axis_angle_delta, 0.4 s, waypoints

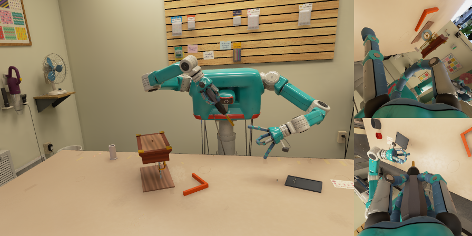R 474 -51 393, -1 56 -83, -66 -63 -42, 25, tips 0 -19 122, 19 0 122, 0 19 123, -17 0 122. L 461 141 173, 0 -90 -43, 100 0 1, 0, tips 0 5 110, 88 0 115, 0 -5 110, -88 0 115. Base. Camera 1654 -11 643, -95 -19 -27, -17 98 -7

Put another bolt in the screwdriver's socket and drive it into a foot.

right position: -1.3 5.2 -3.4; rotation: 0.73 0.37 -0.58 5.7; gripper: 1.0; thumb: 0.0 2.4 -1.5; index: -3.2 0.2 -2.2; middle: 0.1 -3.6 -2.7; ring: 3.0 0.2 -2.0
left position: -0.1 -0.1 0.1; rotation: -0.94 -0.03 0.33 0.9; thumb: 0.0 0.0 0.0; index: 0.3 0.0 -0.3; middle: 0.0 0.2 -0.1; ring: 0.1 0.0 0.1
base: 0.0 0.0 0.0
